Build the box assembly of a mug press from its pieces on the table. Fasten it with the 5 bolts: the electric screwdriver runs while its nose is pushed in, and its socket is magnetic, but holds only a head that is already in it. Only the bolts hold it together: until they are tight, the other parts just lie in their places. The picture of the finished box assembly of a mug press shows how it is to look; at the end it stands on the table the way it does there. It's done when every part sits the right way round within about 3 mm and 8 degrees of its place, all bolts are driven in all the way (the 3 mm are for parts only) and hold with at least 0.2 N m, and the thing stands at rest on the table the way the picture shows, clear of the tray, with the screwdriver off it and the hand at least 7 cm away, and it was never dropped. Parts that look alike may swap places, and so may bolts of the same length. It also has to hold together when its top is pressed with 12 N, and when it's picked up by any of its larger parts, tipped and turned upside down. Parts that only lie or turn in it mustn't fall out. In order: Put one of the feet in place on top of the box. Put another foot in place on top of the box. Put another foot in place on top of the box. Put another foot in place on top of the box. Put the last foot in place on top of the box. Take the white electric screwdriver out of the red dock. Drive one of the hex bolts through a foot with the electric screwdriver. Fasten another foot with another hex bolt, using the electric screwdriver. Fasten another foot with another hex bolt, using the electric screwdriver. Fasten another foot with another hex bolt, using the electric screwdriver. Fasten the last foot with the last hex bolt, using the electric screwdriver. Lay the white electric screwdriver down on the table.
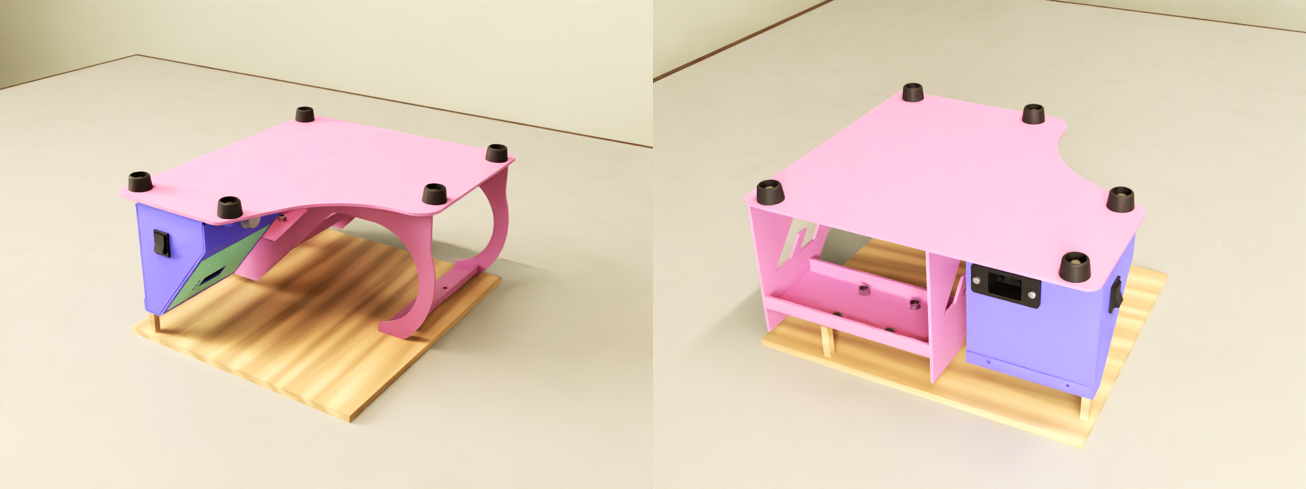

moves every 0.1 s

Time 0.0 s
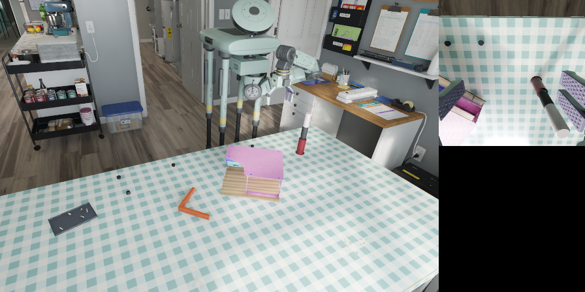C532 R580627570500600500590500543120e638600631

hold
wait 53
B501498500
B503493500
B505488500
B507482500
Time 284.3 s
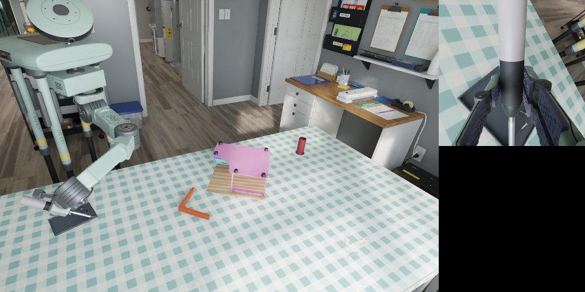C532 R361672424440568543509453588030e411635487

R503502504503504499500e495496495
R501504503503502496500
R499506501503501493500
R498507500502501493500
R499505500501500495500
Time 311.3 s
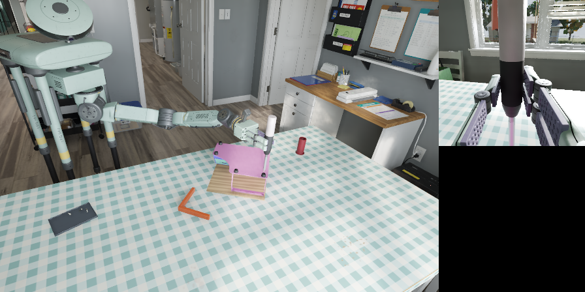C532 R548623462557499418418500443030e439647559

R501506500
R501505500
R500505500
R499504500
hold
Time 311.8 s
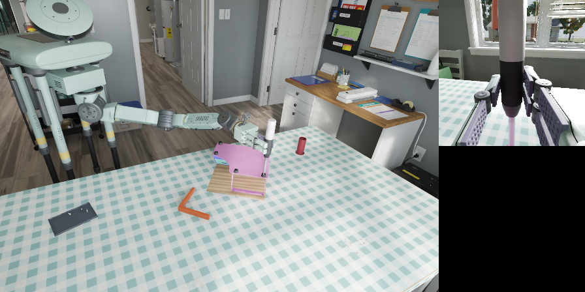C532 R548626462557499418418500443030e439649559

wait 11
R500499501
R500500501
hold
R499500500
R499500500
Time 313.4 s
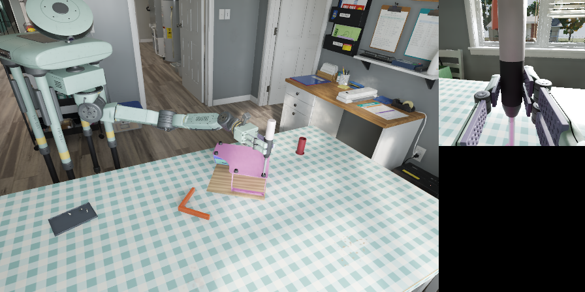C532 R548626462557499418418500443030e439650559

R500500500
R501500499
hold
R501500500
hold
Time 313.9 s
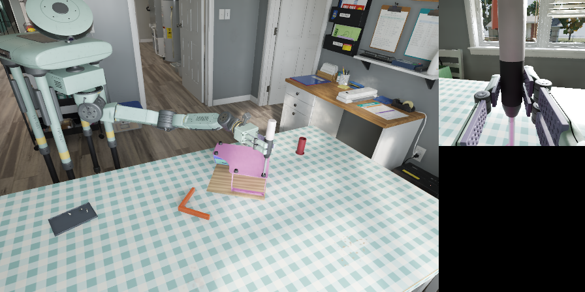C532 R549626462557499418418500443030e439650558

R500500501
R499499501
R498498500
R498498499
hold
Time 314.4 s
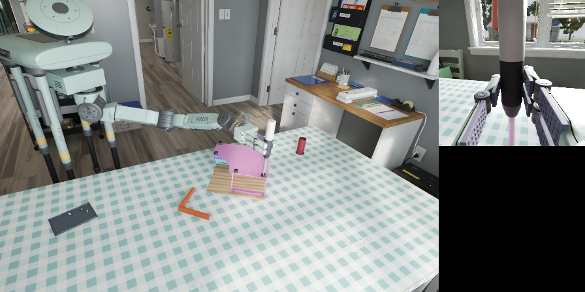C532 R548626462557499418418500443030e439650559

R500500500
R501501500
hold
R500500500
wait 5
R499500500
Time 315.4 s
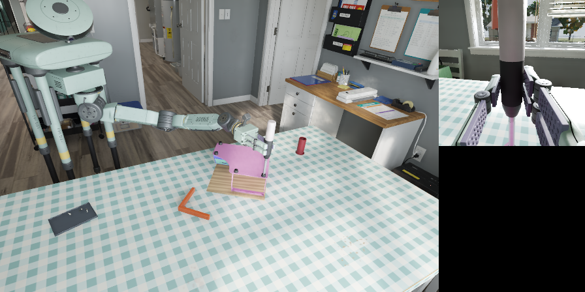C532 R549627462557499418418500443030e439650558

R498503500
hold
R500501500
hold
R500500501
